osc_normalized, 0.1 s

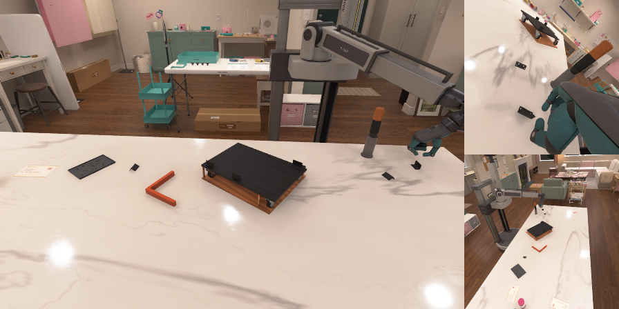R 630 333 38, 1 0 -100, -14 -99 0, 3, tips 18 32 104, 18 63 104, 6 36 86, -8 31 78, -18 32 70. Base. Camera 1552 -332 573, -85 -8 -52, -8 100 -1

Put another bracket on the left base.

[0.003, -0.006, -0.004, 0.000, 0.003, -0.007, 0.95, 0.000, 0.000, 0.000, 0.000, 0.000, 0.000, 0.000, 0.000, 0.000, 0.000, 0.000, 0.000, 0.000, 0.000, 0.000, 0.000, 0.000, 0.000]
